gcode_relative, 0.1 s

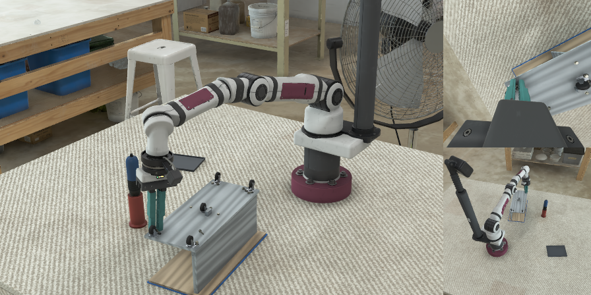R 584 -85 138, 8 -5 -100, -90 43 -9, 6. Camera 1475 824 887, -71 -57 -41, -61 79 -3

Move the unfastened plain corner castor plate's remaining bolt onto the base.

G91 G1 X0.0 Y0.0 Z0.0 A0.0 B0.0 C0.0 S7.2
